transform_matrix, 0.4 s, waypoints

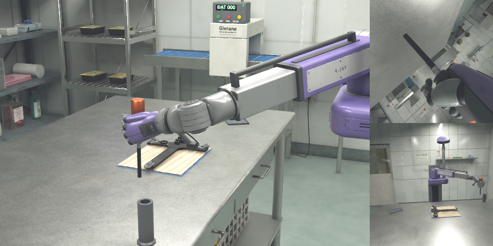R 634 472 249, 72 -69 -9, 63 70 -33, 0, tips 36 65 102, 19 31 73, 5 29 74, -8 25 70, -21 27 70. Base. Camera -5 1638 652, 36 -89 -28, -93 -38 -1
matrix: -0.291 0.628 0.722 0.634 -0.184 0.703 -0.687 0.472 -0.939 -0.333 -0.089 0.249; gripper: 0.000; thumb: 0.036 0.065 0.102; index: 0.019 0.031 0.073; middle: 0.005 0.029 0.074; ring: -0.008 0.025 0.070; little: -0.021 0.027 0.070
base: 0.000 0.000 0.000

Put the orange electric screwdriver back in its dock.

matrix: -0.281 0.577 0.767 0.591 -0.202 0.746 -0.635 0.548 -0.938 -0.333 -0.093 0.264; thumb: 0.034 0.067 0.100; index: 0.020 0.031 0.071; middle: 0.005 0.028 0.073; ring: -0.009 0.029 0.053; little: -0.017 0.028 0.051
